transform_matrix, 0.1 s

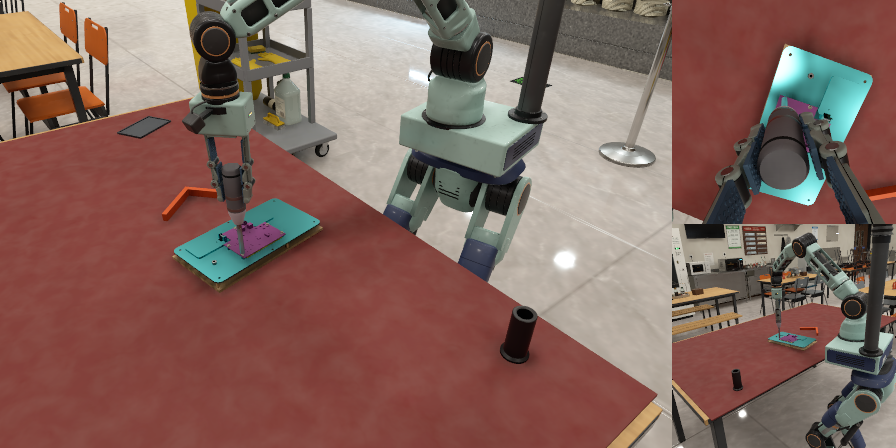R 573 -158 185, 0 1 -100, 53 -85 0, 36. Base. Camera 1084 533 671, -63 -54 -56, -65 76 -1
matrix: 0.848 0.530 0.000 0.573 0.530 -0.848 0.005 -0.158 0.003 -0.004 -1.000 0.185; gripper: 0.036
base: 0.000 0.000 0.000

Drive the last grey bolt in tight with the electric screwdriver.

matrix: 0.848 0.531 -0.002 0.573 0.531 -0.848 0.001 -0.158 -0.001 -0.002 -1.000 0.182; gripper: 0.020
